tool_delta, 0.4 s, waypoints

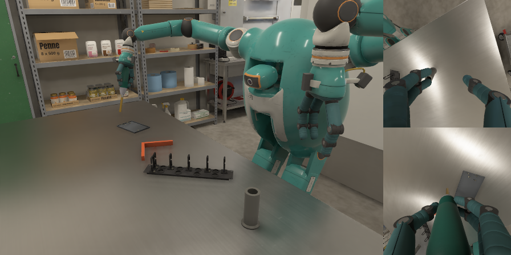R -330 276 1312, -14 92 -38, 36 40 84, 26, tips 0 -22 145, 12 21 146, -12 21 146. L 245 226 506, 1 100 0, 2 0 -100, 60, tips 0 39 146, 12 -37 147, -12 -38 147. Base. Camera 1259, -1 36 93, 100 2 0

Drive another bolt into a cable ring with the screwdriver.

R495514504514496559486t500527489i500479492m500478491 L499500501500500500501t500500500i500500500m500500500 B500500500
